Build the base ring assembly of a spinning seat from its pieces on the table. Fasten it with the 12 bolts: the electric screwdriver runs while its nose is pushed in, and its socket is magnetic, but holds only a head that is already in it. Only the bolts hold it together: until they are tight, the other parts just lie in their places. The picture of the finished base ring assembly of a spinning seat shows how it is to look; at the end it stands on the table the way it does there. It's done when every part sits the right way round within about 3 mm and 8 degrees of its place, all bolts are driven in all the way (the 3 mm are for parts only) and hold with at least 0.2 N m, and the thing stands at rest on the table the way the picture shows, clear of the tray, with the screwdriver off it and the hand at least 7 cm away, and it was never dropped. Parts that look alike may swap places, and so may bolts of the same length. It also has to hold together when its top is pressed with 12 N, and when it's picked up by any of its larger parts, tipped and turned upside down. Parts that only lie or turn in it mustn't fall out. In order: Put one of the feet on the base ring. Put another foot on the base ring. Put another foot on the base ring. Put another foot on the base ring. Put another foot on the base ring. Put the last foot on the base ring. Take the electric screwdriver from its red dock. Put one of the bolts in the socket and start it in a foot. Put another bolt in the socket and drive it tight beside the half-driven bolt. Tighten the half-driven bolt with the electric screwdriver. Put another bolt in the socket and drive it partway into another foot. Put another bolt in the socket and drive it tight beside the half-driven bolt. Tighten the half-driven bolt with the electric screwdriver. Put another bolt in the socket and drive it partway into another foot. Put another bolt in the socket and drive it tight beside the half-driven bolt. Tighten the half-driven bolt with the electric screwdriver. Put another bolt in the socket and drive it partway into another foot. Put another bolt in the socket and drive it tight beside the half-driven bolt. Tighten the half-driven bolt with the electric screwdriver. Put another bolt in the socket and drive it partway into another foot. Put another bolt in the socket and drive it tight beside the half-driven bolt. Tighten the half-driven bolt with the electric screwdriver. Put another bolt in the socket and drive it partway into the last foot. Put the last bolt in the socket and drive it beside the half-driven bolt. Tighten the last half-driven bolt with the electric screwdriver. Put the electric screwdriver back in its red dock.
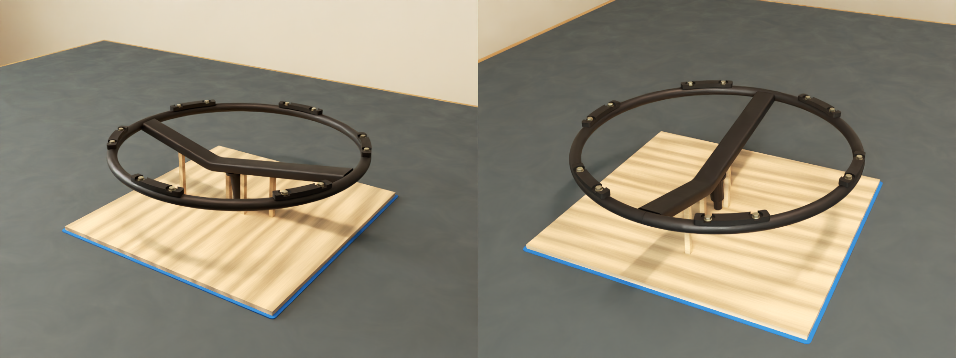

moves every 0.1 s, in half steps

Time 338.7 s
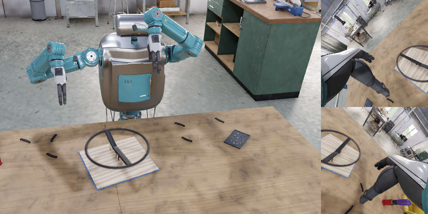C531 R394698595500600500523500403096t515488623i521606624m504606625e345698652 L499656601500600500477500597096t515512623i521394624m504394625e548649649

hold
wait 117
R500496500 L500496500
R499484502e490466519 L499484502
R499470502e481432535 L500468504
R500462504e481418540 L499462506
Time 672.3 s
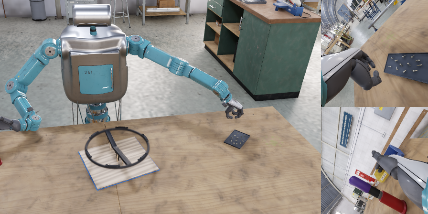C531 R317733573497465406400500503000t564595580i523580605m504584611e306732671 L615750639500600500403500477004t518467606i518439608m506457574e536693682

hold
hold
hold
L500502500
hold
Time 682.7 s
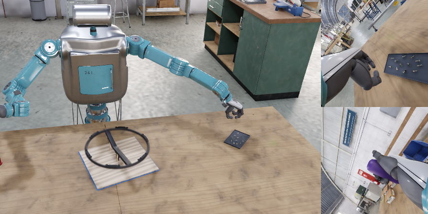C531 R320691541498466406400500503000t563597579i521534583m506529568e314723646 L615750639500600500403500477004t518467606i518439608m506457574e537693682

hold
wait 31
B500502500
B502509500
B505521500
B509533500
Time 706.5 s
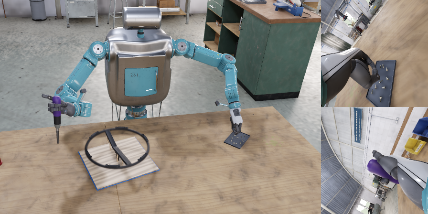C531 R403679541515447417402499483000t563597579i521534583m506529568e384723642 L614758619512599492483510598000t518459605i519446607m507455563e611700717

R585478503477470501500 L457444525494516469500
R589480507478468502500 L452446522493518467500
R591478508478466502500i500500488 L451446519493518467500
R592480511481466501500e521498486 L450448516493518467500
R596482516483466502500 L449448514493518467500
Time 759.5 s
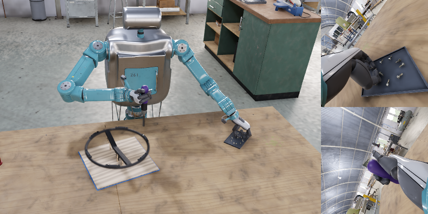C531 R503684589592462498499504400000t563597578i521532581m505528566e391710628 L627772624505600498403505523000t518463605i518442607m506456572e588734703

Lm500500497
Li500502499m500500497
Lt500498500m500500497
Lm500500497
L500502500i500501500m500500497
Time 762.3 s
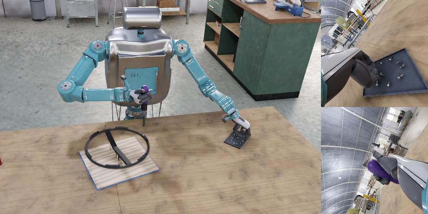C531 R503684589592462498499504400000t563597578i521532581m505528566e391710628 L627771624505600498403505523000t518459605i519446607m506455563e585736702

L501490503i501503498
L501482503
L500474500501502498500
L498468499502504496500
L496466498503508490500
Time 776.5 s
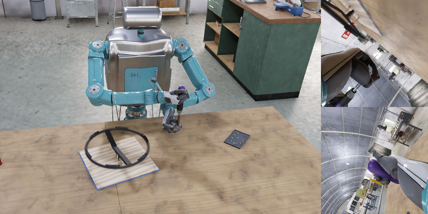C531 R545683594591463520523505403000t564597578i521532581m505528566e429710622 L535739592569497427572488569000t518457606i520448607m506455564e579732684

R439502478494514506500 L476508523500498504500t504479484i504519485
R423508470495516504500 L477508517503498511500t504482486i504517487m500500501
R412516466498516504500 L480508503505496516500t502492493i502508494m500502503
R405516465500516500500 L488508489507494524500t500505499i499496499m500500506
R403510468501518498500 L493508476508492532500t500510501i499491501m500500509
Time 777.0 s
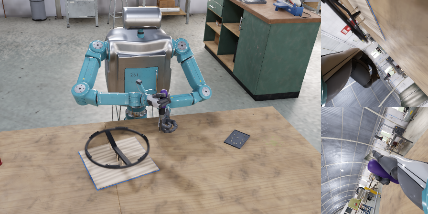C531 R523687585593465507508503400000t564597578i521532581m505528566e410710622 L531742593571510430570496571000t518459605i519447606m506456568e574736684

R412512473501516498500 L497508469509492534500t500509501m500500507
R426516476499512497500 L497508469509492534500i499495501m500500505
R449522481499508497500 L496508470508492536500
R471522491501504498500 L496508470510492537500t500501500e484496482
R488520498501502498500 L495506472510494537500
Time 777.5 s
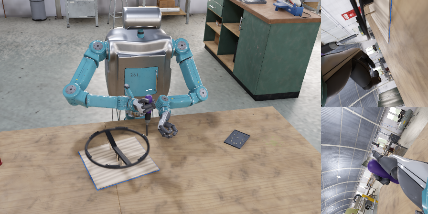C531 R508691580593463498500504400000t564597578i521532581m505528566e398714628 L529746585568539438563512576003t518466606i518439608m506456574e568736680

R496516498e500508504 L494502474508494536500
R500510500 L492502477508492536500
L492502477509492534500
L489502478509492534500
L488500480508492536500
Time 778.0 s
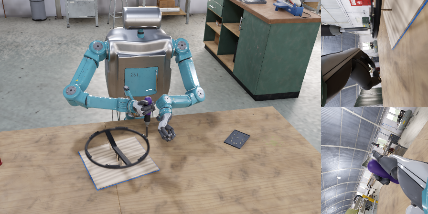C531 R508693580593462498499504400000t564597578i521532581m505528566e398716629 L527747579555564446551526582004t518466606i518439608m506456574e563736676

L484500482508492536500
L484500482508494536500
L484500482506494535500
L484500484508492536500
L482498488508492536500
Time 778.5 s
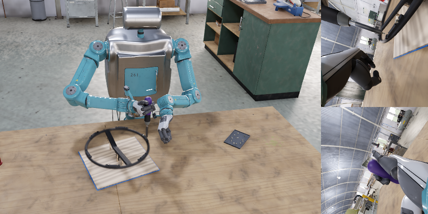C531 R508693580593462498499504400000t564597578i521532581m505528566e398716629 L521748575534582454535534587004t518466606i518439608m506456574e558736674

L482494488508492536500
L482494488508494536500e493492487
L480494487508494536500e502486483
L482494488508492536500e501488485
L480492487508492536500e498490487
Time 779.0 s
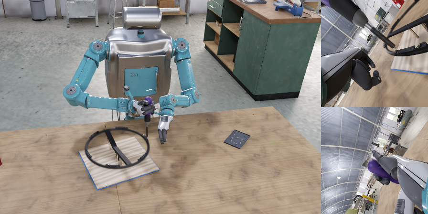C531 R508693580593462498500504400000t564597578i521532581m505528566e398716629 L515747572507592462517537592004t518466606i518439608m506456574e556734670

L481492490507494533500e502488488
L482492490507496529500
L486496492506496523500e500492491
L489496494503496515500
L495496497502498508500e507492495
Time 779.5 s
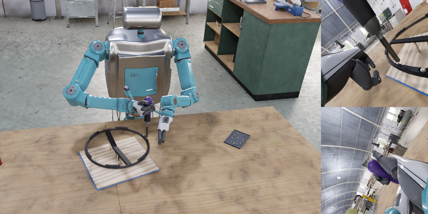C531 R508693580593462498499504400000t564597578i521532581m505528566e398716629 L511746570489593466505534594004t518466606i518439608m506456574e556732668

L498498499500500504500
hold
hold
hold
hold
hold
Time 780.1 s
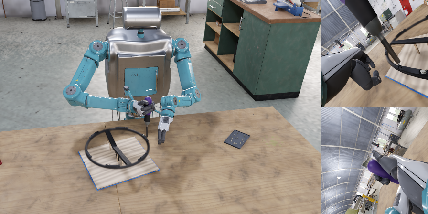C531 R508693580593462498500504400000t564597578i521532581m505528566e398716629 L511745570487593466505535594004t518466606i518439608m506456574e556731667

hold
hold
hold
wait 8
R501500498
R503506499
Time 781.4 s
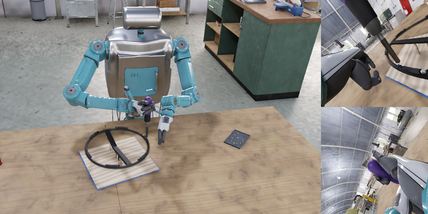C531 R508694579593462498499504400000t564597578i521532581m505528566e398716629 L511745570487593466505535594004t518466606i518439608m506456574e556731667

R504510500
R504508500
R503504499
R500502500
R498502499
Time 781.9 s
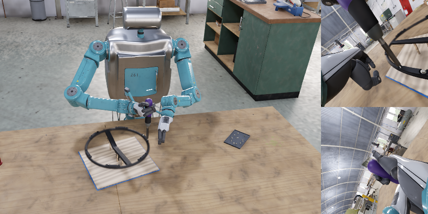C531 R509695579593462498500504400000t564597578i521532581m505528566e399717629 L511745570487593466505535594004t518466606i518439608m506456574e556731667

R498502499
R500502500
R500504500
R500498500
R500498500
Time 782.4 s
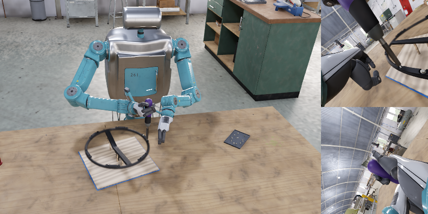C531 R509696579593463498500504400000t564597578i521532581m505528566e399717629 L511746570487593466505535594004t518466606i518439608m506456574e556731667

hold
hold
hold
hold
hold
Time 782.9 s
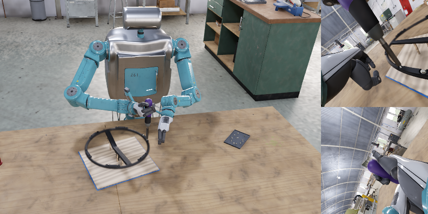C531 R509695579593462498500504400000t564597578i521532581m505528566e399717629 L511745570487593466505535594004t518466606i518439608m506456574e556731667

hold
hold
hold
hold
R500496500
R499494502
R499494502
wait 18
R500500500
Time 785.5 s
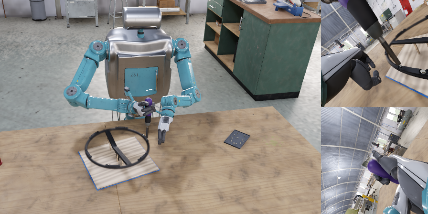C531 R508695580593462498500504400000t564597578i521532581m505528566e399717629 L511746570487593466505535594004t518466606i518439608m506456574e556731667

R500502500
hold
R502502501
R502502501
R500502500
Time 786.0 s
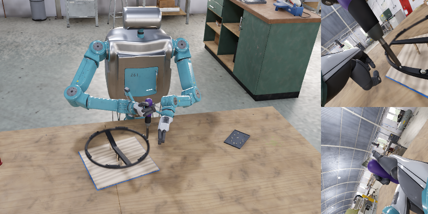C531 R509695580593462498500504400000t564597578i521532581m505528566e399717629 L511746570487593466505535594004t518466606i518439608m506456574e556731667

R500502500
R500502500
R500502500
R500502500
R500504500
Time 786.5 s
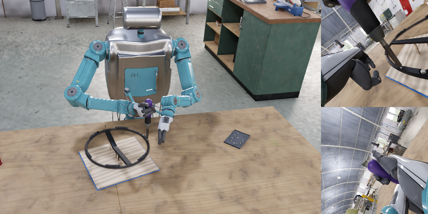C531 R509696580593462498500504400000t564597578i521532581m505528566e399718630 L511745570487593466505535594004t518466606i518439608m506456574e556731667

hold
R501502498
R499502497
R498502499
R500502500
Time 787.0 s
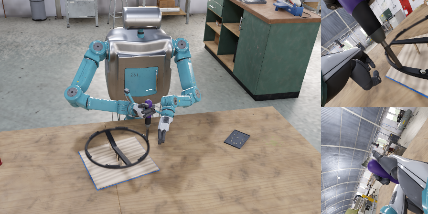C531 R508697579593462498500504400000t564597578i521532581m505528566e399718630 L511745570487593466505535594004t518466606i518439608m506456574e556731667

R500498500
hold
hold
hold
hold
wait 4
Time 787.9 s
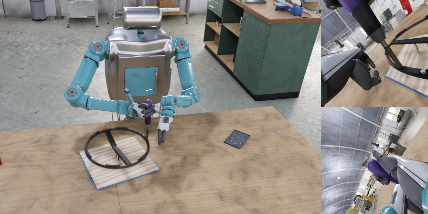C531 R508697579592462498499504400000t564597578i521532581m505528566e399718630 L511745570487593466505535594004t518466606i518439608m506456574e556731667

hold
hold
hold
hold
hold
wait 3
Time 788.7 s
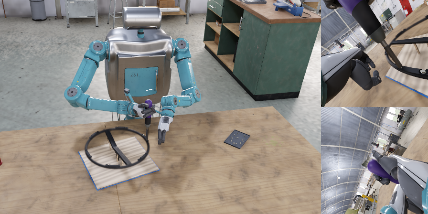C531 R508697579593462498500504400000t564597578i521532581m505528566e399718630 L511745570487593466505535594004t518466606i518439608m506456574e556731667

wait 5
R500498500
R502496501
R501496498
R499498497
hold
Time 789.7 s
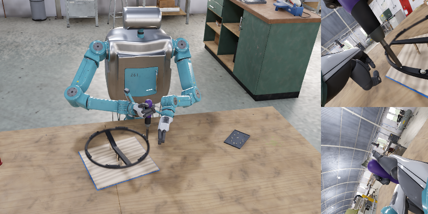C531 R508697579593462498500504400000t564597578i521532581m505528566e399718630 L511745570487593466505535594004t518466606i518439608m506456574e556731667

R498502499
hold
hold
R500500500
hold
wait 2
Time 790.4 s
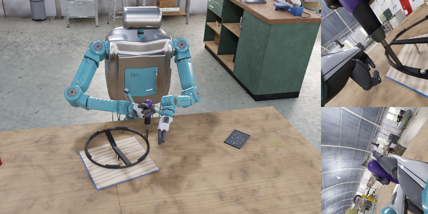C531 R508697579593462498499504400000t564597578i521532581m505528566e399718630 L511745570487593466505535594004t518466606i518439608m506456574e556731667

hold
hold
hold
hold
hold
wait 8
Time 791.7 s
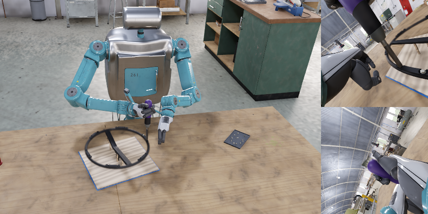C531 R508697579593462498499504400000t564597578i521532581m505528566e399718630 L511745570487593466505535594004t518466606i518439608m506456574e556731667

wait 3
R501500503
R504500505
R505500503
R506500501
hold
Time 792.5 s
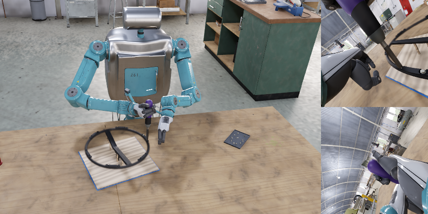C531 R509697580593463498499504400000t564597578i521531581m505528566e400718630 L511746570487593466505535594004t518466606i518439608m506456574e556731667

R502498501m500505492
hold
R500498500
R498498499
R496498500
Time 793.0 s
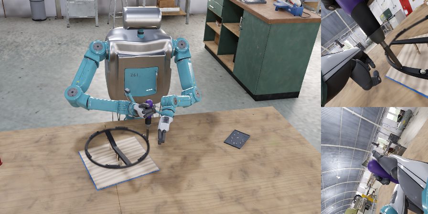C531 R509697580593463498500504400000t564597578i521531580m505528566e399718630 L511745570487593466505535594004t518466606i518439608m506456574e556731667

hold
hold
hold
hold
hold
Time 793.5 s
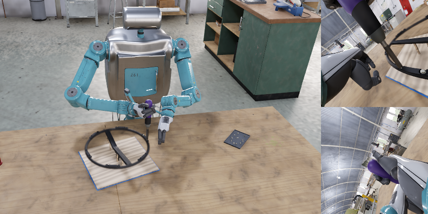C531 R509697580593462498500504400000t564597578i521531580m505528566e399718630 L511745570487593466505535594004t518466606i518439608m506456574e556731667

hold
hold
hold
hold
hold
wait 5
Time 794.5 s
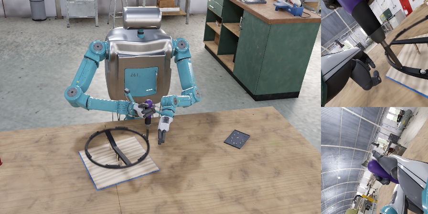C531 R509697580593462498500504400000t564597578i521531580m505528566e399718630 L511745570487593466505535594004t518466606i518439608m506456574e556731667

hold
hold
hold
hold
hold
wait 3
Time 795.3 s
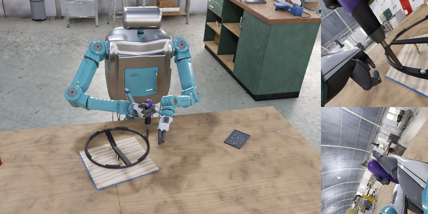C531 R509697580593462498500504400000t564597578i521531580m505528566e399718630 L511745570487593466505535594004t518466606i518439608m506456574e556731667

hold
R500496500
hold
R498496499
hold
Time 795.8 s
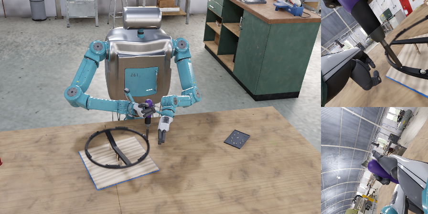C531 R508696579593462498499504400000t564597578i521531580m505528566e399718630 L511745570487593466505535594004t518466606i518439608m506456574e556731667

R498500499
hold
R500502500
hold
hold
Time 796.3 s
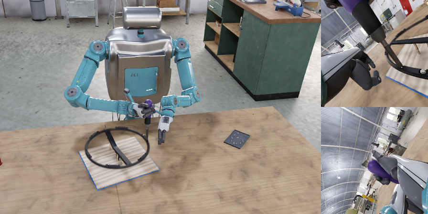C531 R508697579593462498499504400000t564597578i521531580m505528566e399718630 L511746570487593466505535594004t518466606i518439608m506456574e556731667

R500500500
hold
hold
hold
hold
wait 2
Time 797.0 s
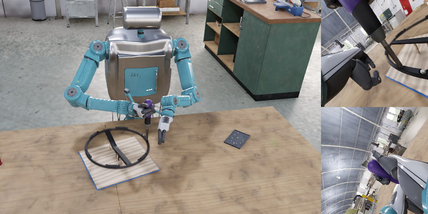C531 R508697579593462498500504400000t564597578i521531580m505528566e399718630 L511745570487593466505535594004t518466606i518439608m506456574e556731667

hold
hold
hold
hold
hold
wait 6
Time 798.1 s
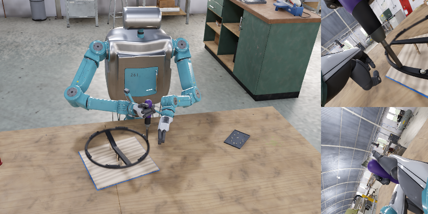C531 R508697579593462498500504400000t564597578i521531580m505528566e399718630 L511745570487593466505535594004t518466606i518439608m506456574e556731667

hold
hold
hold
R502500501
R504500500
R504500500
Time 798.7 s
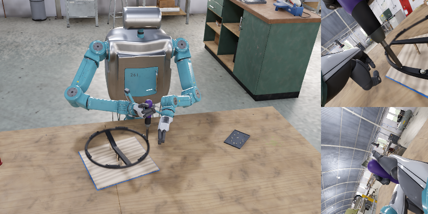C531 R509697579593463498499504400000t564597578i521531580m505528566e399718630 L511745570487593466505535594004t518466606i518439608m506456574e556731667

R504500502
R504500502
hold
R500500500
hold
R498500499
R498500499
R498500499
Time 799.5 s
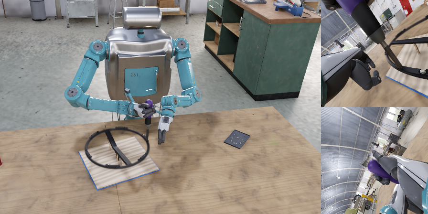C531 R509697580593463498500504400000t564597578i521531580m505528566e399718630 L511745570487593466505535594004t518466606i518439608m506456574e556731667

hold
hold
hold
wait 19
R497502501
R497504501501500498500
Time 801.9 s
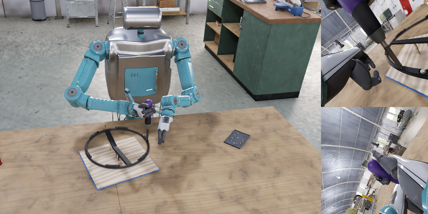C531 R509697580593462498499504400000t564597578i521531580m505528566e399718630 L511745570487593466505535594004t518466606i518439608m506456574e556731667

R498506499
R501508498
R502510501
R502510501
hold
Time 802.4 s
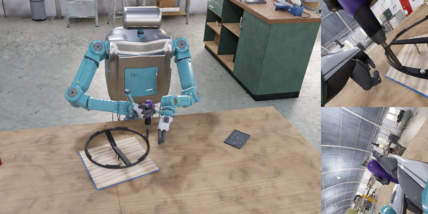C531 R509698579593462498499504400000t564597578i521531580m505528566e399719630 L511745570487593466505535594004t518466606i518439608m506456574e556731667

R500508500501500498500
hold
R500508500
hold
R499508502
